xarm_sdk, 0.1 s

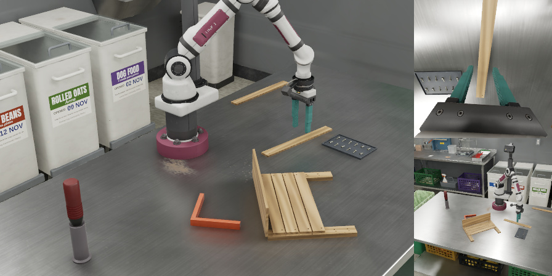R 272 282 55, 0 1 -100, -98 18 0, 46. Camera 1293 -1260 952, -61 65 -45, 74 67 -3
arm.set_servo_cartesian([272.3, 282.0, 55.0, 179.9, 0.8, -100.1])
arm.set_gripper_position(486)

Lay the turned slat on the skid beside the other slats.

arm.set_servo_cartesian([268.8, 271.6, 42.0, 179.8, 0.0, -100.0])
